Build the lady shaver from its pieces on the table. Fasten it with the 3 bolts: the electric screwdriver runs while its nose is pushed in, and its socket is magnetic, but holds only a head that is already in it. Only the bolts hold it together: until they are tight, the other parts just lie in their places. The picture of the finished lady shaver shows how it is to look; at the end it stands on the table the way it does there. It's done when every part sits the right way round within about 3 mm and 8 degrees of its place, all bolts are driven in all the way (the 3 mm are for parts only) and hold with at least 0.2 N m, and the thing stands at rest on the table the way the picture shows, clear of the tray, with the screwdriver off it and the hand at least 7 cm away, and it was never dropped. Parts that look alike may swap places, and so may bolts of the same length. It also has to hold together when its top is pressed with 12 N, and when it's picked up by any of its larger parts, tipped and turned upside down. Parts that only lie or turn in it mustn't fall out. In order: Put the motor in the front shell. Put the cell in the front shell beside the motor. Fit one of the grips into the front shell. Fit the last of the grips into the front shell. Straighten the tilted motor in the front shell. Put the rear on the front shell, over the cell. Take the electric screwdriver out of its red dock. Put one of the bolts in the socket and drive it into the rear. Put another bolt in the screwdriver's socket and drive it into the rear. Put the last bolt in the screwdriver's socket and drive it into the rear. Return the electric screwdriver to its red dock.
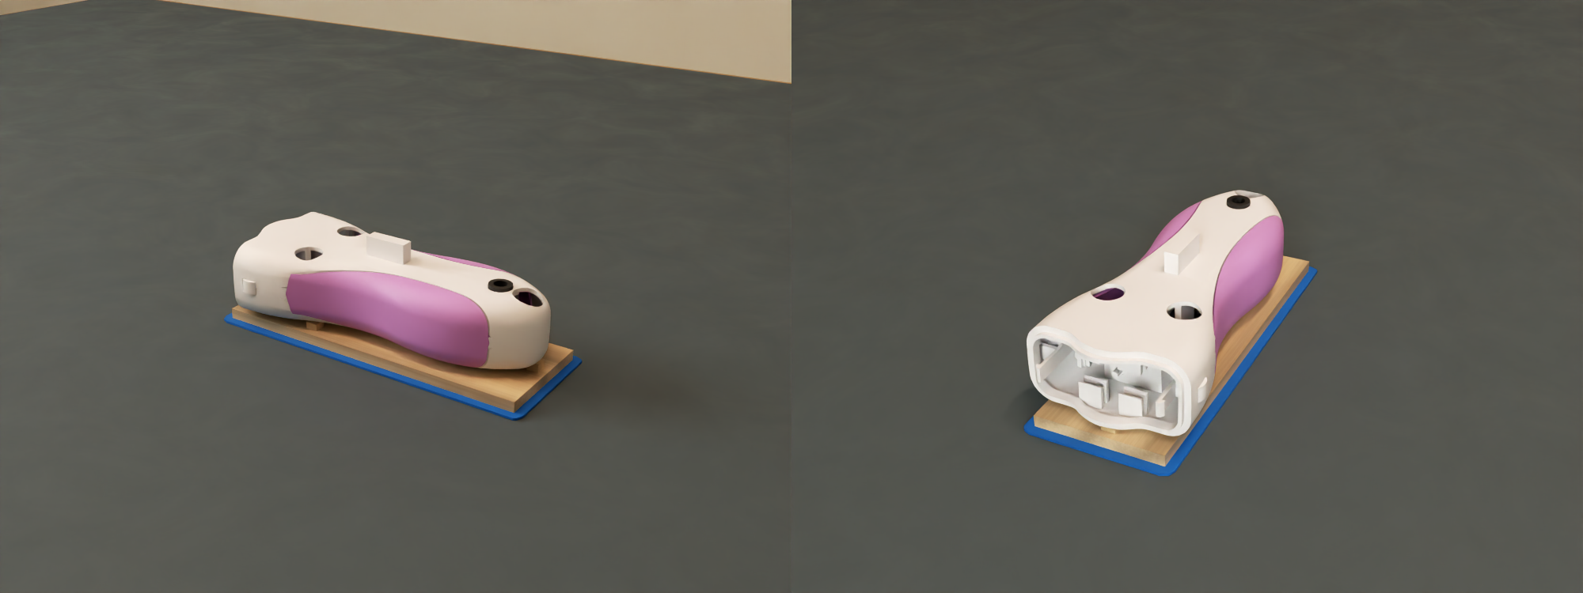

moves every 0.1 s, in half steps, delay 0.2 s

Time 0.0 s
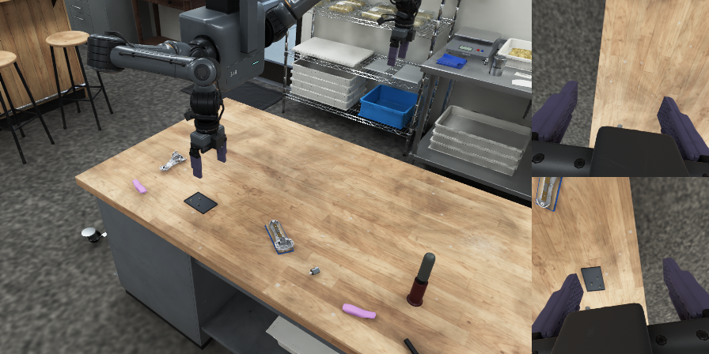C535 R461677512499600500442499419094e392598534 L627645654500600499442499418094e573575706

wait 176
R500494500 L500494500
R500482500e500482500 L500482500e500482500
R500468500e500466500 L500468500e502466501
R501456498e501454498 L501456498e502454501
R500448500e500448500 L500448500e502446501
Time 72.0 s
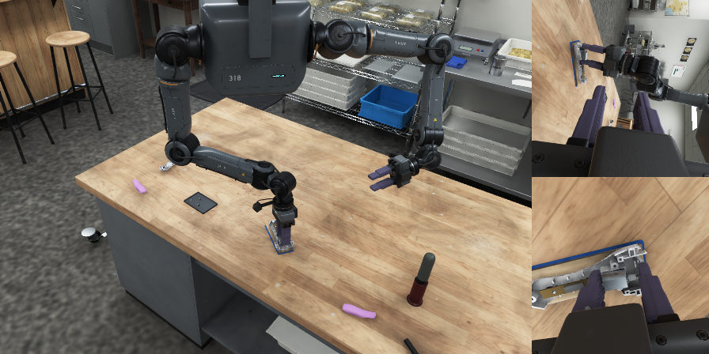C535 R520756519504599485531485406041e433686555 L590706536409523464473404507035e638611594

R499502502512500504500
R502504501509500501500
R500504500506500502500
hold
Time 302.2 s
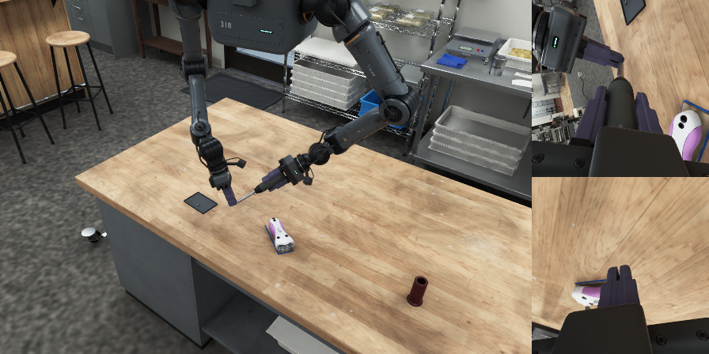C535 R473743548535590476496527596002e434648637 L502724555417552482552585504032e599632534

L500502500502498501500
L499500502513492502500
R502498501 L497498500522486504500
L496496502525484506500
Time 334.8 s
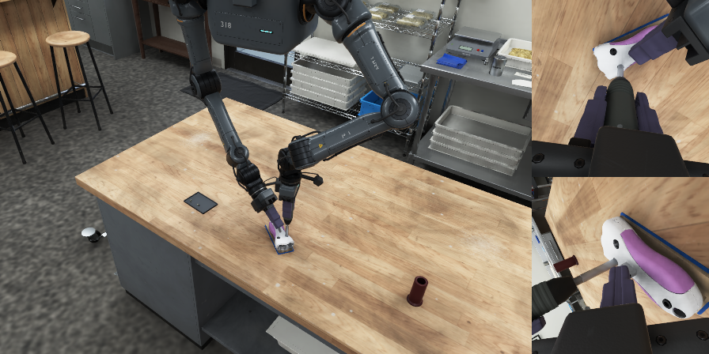C535 R516749526554558439463582544000e447652610 L522727520500600501527500596032e591623507

hold
L499506502
hold
L500508500
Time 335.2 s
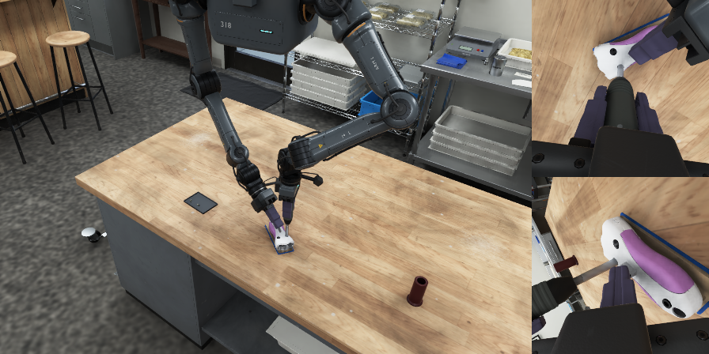C535 R516749526554558439462582544000e447652611 L522727520500600500527500596032e590623507

hold
hold
L500506500
hold
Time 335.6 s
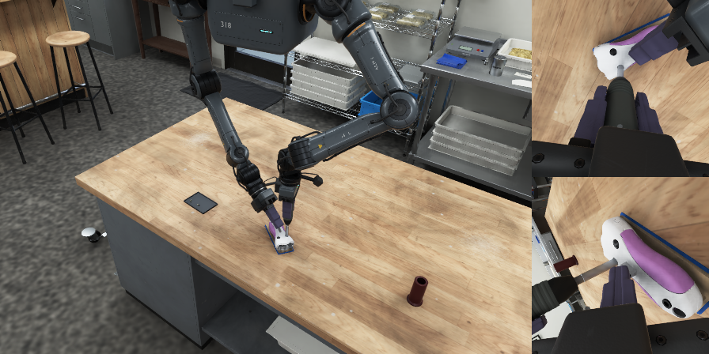C535 R516749526554558439462582544000e447652610 L522727520500600500527500596032e590623507

hold
hold
L500508500
hold
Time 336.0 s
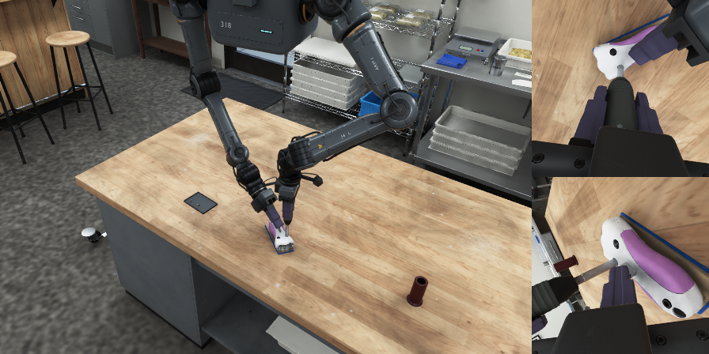C535 R516749526554558439462582544000e447652610 L522727520500600500527500596032e590623507

hold
hold
hold
hold
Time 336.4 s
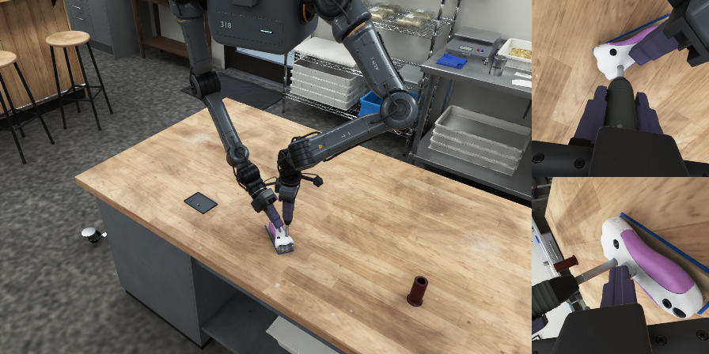C535 R516749526554558439462582544000e447652610 L522727520500600501527499596032e590623507

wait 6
L498504499
L498500499
L500496500
L500494500
L500494500
L500490500
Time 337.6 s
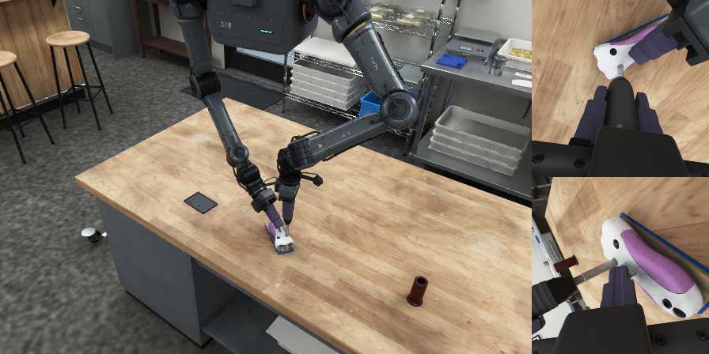C535 R516749526554558439462582544000e447652610 L522726520500600501527499596032e590623507

L500484500
L500480500
L500476500
L500472503
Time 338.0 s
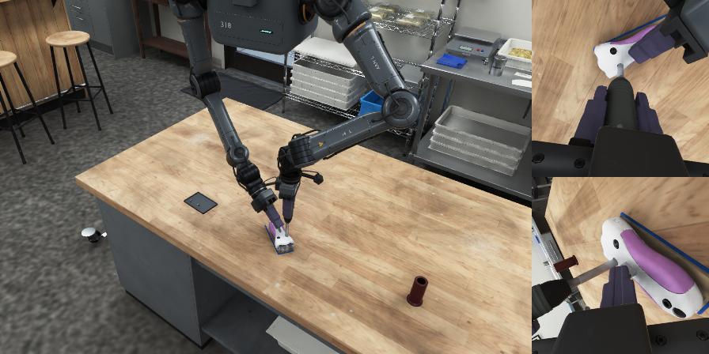C535 R516749526554558439462582544000e447652610 L522725520500600500527500596032e591622507

L500474503
L500484500
hold
L500500500
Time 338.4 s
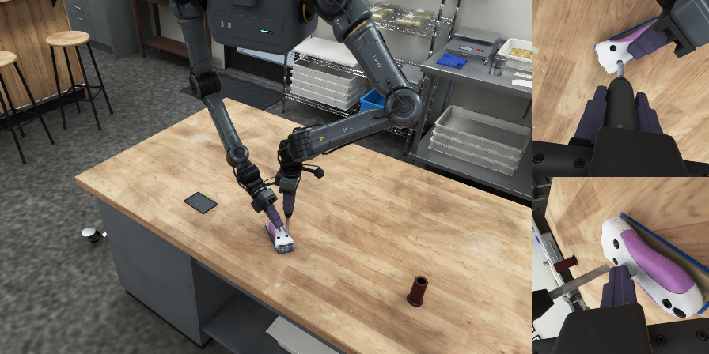C535 R516749526554558439462582544000e447652610 L522719521499600500527500596032e592620506

hold
hold
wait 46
R499496502 L500490500
R495484507 L500472497
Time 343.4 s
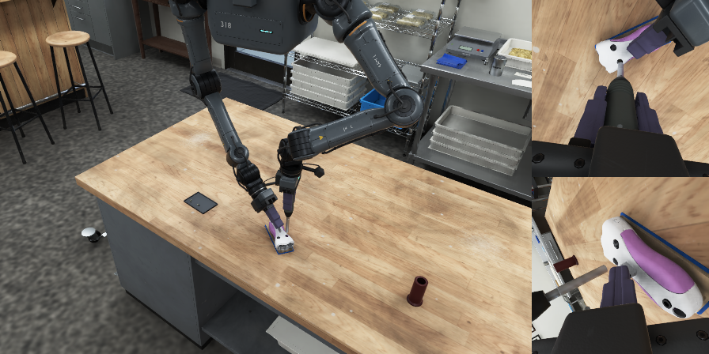C535 R516749526554558439463582544000e447652610 L522719521500600500527500596032e592620506

R493472510e476500530 L502456494
R490468515 L510446493
R482460519 L527452487
R476452530 L552482476
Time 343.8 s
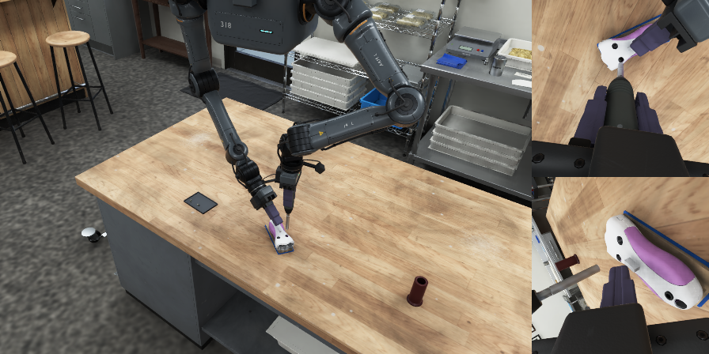C535 R515745528554558439462582544000e444652614 L522713520499600500527500596032e593619505

R464452536502504501522 L567508472
R449462540507510500500 L568516470
R431476542513518499500 L557512475
R414490544517524500500e463476565 L541508480
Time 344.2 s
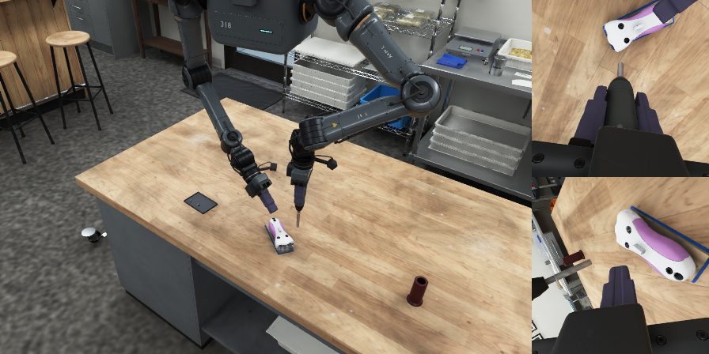C535 R509735534553559439462581545000e436651627 L532709516500600500527500596032e602610506

R407498547520528500500 L527504487
R407502544522532501500 L512502494
R414504544524534500500
R413504546526536499500
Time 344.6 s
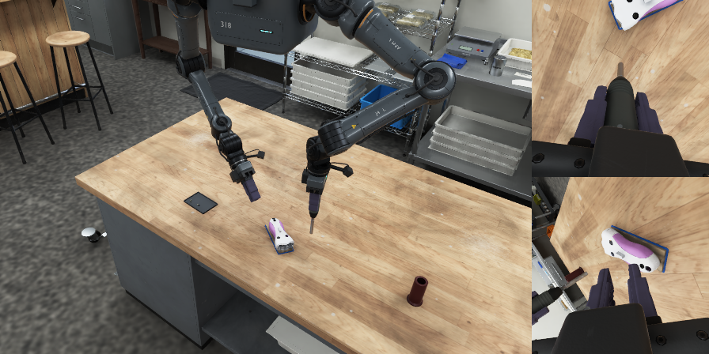C535 R491732544543567439472574561022e428645642 L542711511499600500527500596032e609603509

R409504545527538500500
R410502546530540502500e492474539
R413504546533542502500
R411510545536546501500
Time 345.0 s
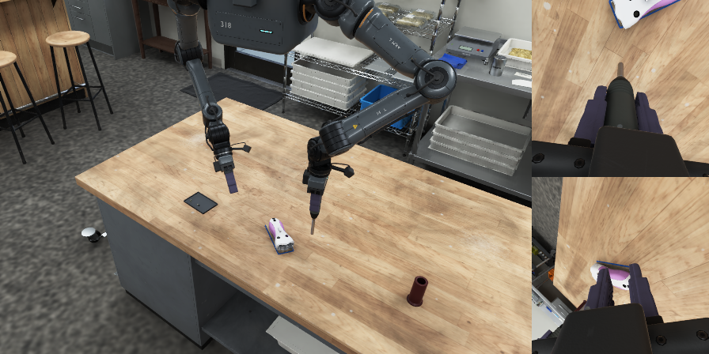C535 R471733554527578444491560580022e426639654 L542711511499600500527500596032e609603509

R414516542539552501500
R422520537539554501500
R432522530539552501500
R442526522540552502500e537524470
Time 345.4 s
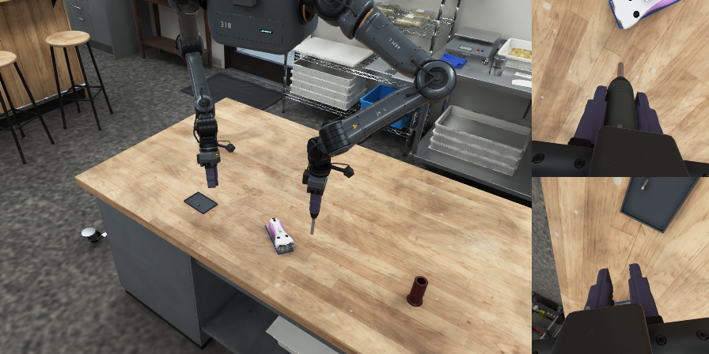C535 R451735565509592461522536591022e428635659 L542711511500600500527500596032e609603509

R454530516539552501500
R468538507536548501500
R482548502529536501500
R491554499514518500500
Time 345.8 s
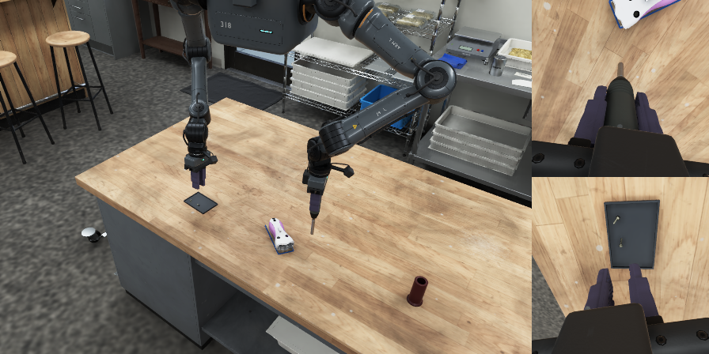C535 R438740571498599489557510581022e436639654 L542711511500600500527500596032e609603509

R497556500506506499500e505518462
R500548500503502500500
R497532498
R498514499
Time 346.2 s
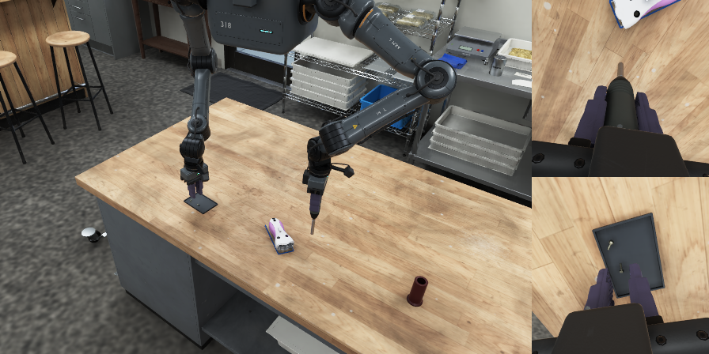C535 R435752572498600503571499571022e441645643 L542711511500600500527500596032e609603509

hold
R501500498
hold
hold
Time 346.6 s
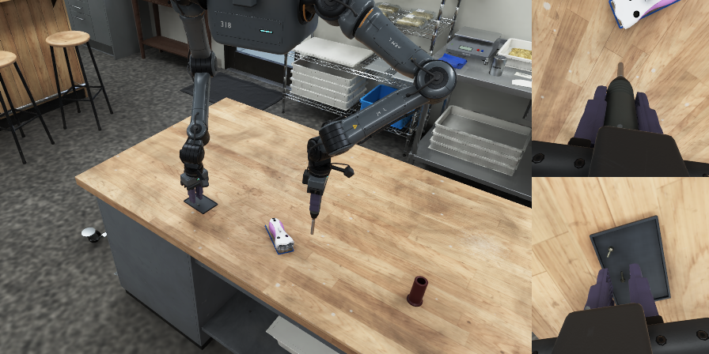C535 R435756572498600504571499570022e441646641 L542711511500600500527500596032e609603509

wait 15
R500500500500500500486
R499506502
R498512503
hold
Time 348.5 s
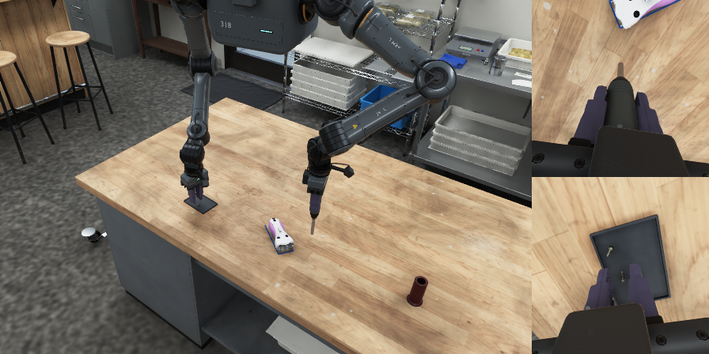C535 R435756571498600504571499570022e441646640 L542711511500600500527500596032e609603509

R500502500
R501506498
R501512498
R500512500
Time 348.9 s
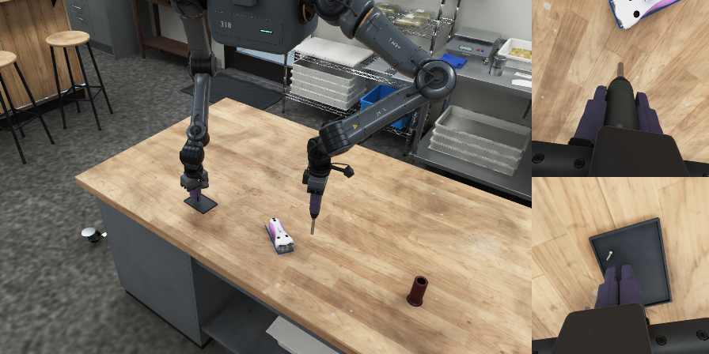C535 R435758572498600504571499570006e441646640 L542711511500600500527500596032e609603509

R499510502
R500508500
R500508500
hold
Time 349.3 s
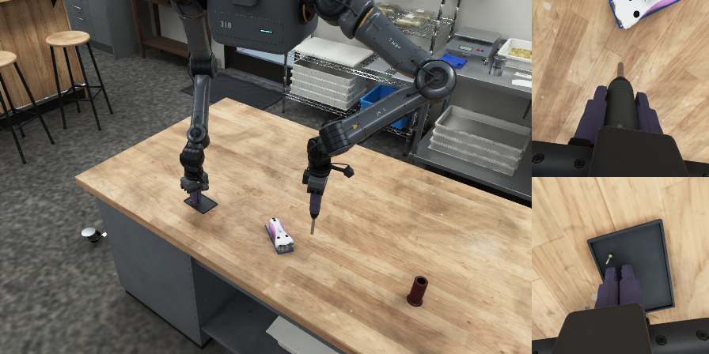C535 R435761572498600504571499570006e441647638 L542711511500600500527500596032e609603509

hold
R498500499499500502494
hold
hold
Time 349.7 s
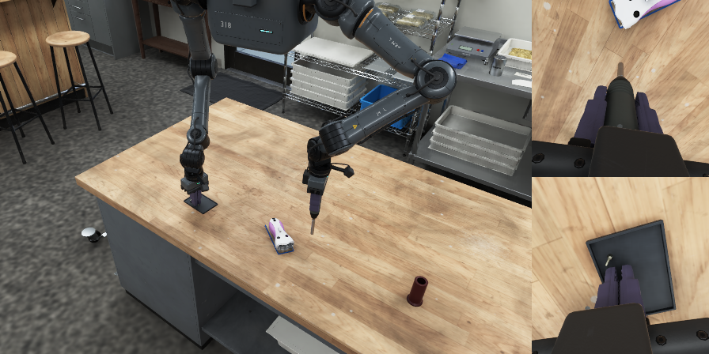C535 R435761572497600504571499570006e442647638 L542711511500600500527500596032e609603509

hold
hold
hold
hold
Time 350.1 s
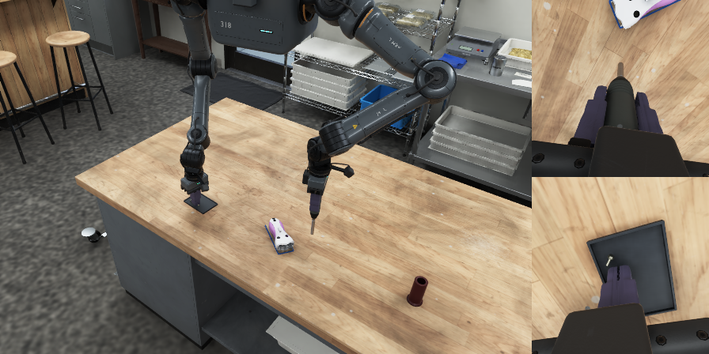C535 R435761572497600503571500570001e441647638 L542711511500600500527500596032e609603509

hold
hold
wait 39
R501496498
R501484498
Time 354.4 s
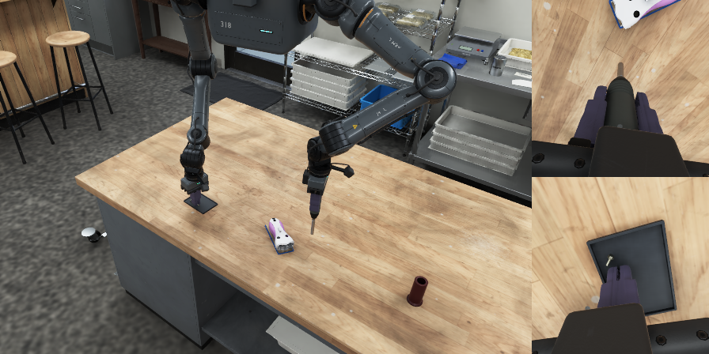C535 R435761572497600503571500570002e441647638 L542711511500600500527500596032e609603509

R502472501
R500458503
R500446500e493488530
R498438499
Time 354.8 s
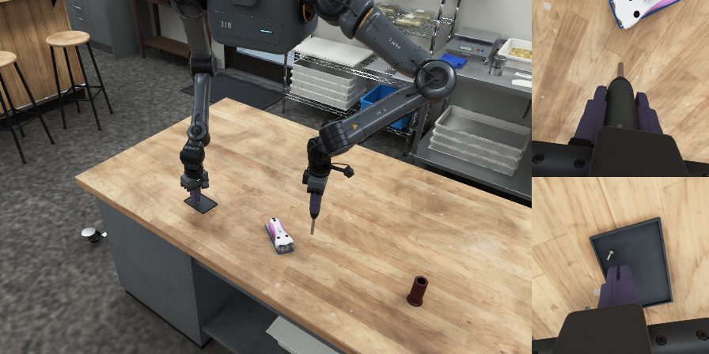C535 R435757572497600503571500570002e441646640 L542711511500600500527500596032e609603509

R498436499
R501444498
R498460499e487492515
R500480500
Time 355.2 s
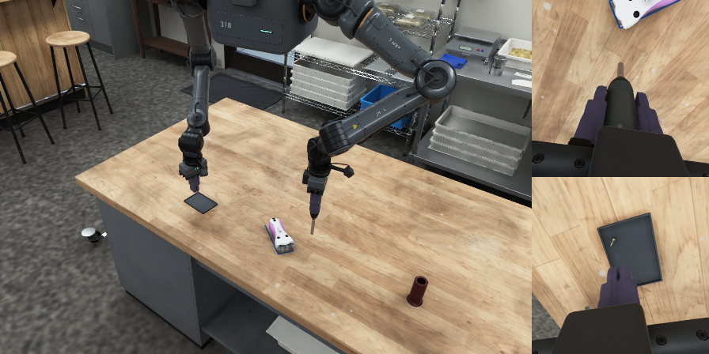C535 R435743572497600503571500570002e440643647 L542711511500600500527500596032e609603509

hold
hold
hold
hold
hold
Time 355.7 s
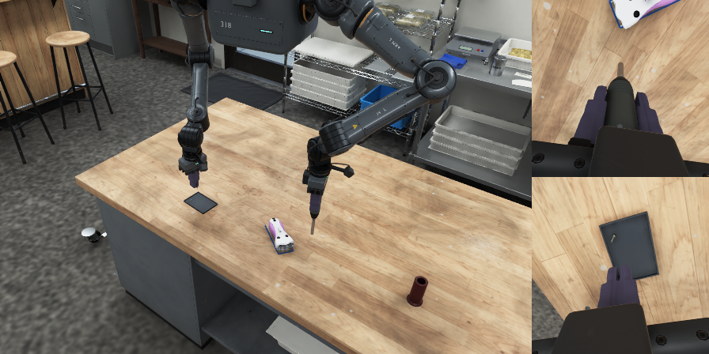C535 R435739572497600503571500570002e438642649 L542711511500600500527500596032e609603509

hold
B500500503
B500500511
B500500523
B501501535
B501501546
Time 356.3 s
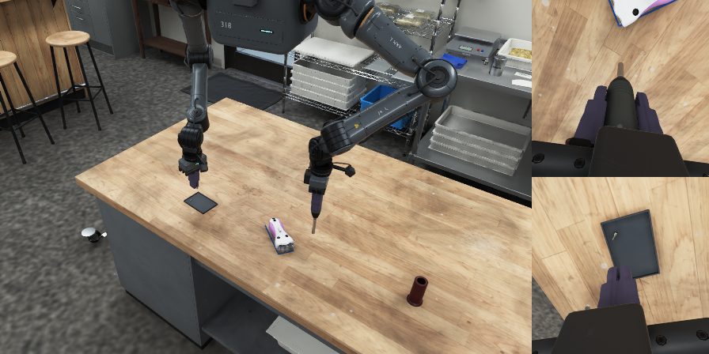C535 R435739570497600503569500572002e438642648 L544711512500600500524500597032e610603510

B500501555
B500501562
B500501568
B501501573
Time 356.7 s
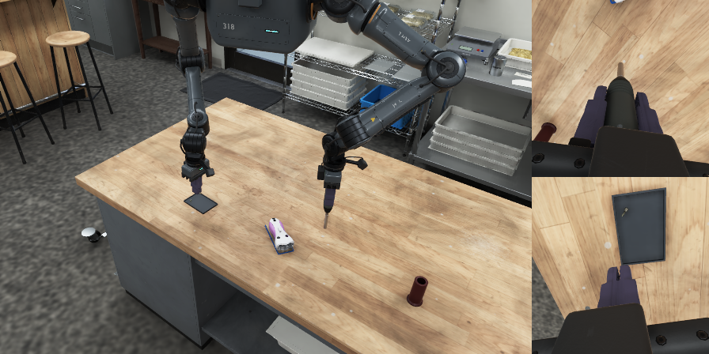C535 R439739561496600503558500582002e431642639 L556711520500600500510500600032e620603526

B501501575
B500501575
B500501572
B501501569
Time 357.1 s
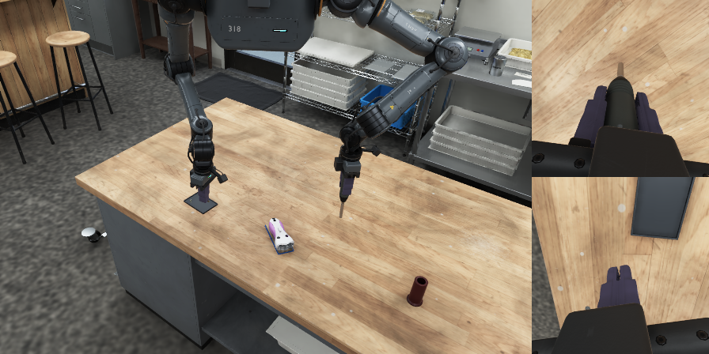C535 R448739548496600502538500593002e422642623 L571711535500600500487500599032e632603555

B501501563
B500501555
B500501545
B500500535
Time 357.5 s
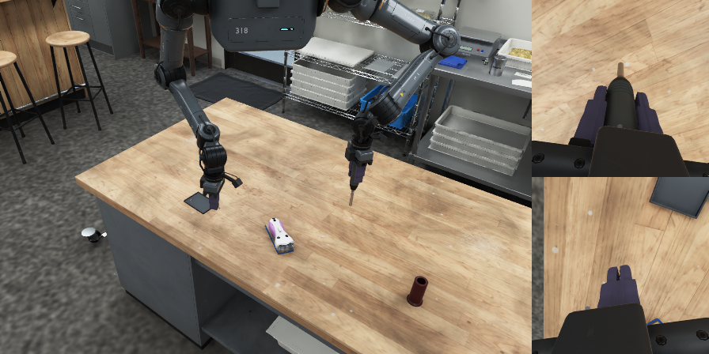C535 R458739539495600501518500598002e417642606 L581711551500600500467500594032e637603585

B500500524
B500500512
hold
hold
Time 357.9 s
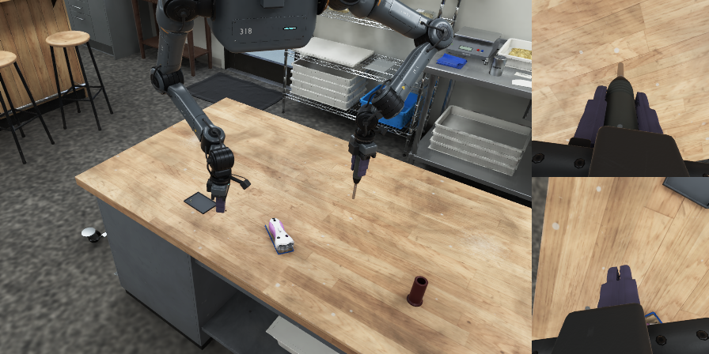C535 R463739536495600500508500600002e416642597 L584711560499600500458500591032e637603601

hold
hold
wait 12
R502500501498496499500 L493498503500502503500
R505500503493488495500 L474502509498512513500
